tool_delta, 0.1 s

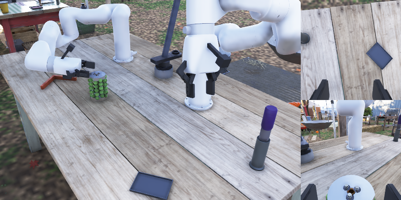R -274 504 1130, 99 12 -7, -7 0 -100, 89. L 142 369 691, 4 94 -33, -89 -12 -45, 62. Camera 644, 0 51 86, 100 0 0

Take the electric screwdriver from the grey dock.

R500500500 L530457501504491496500
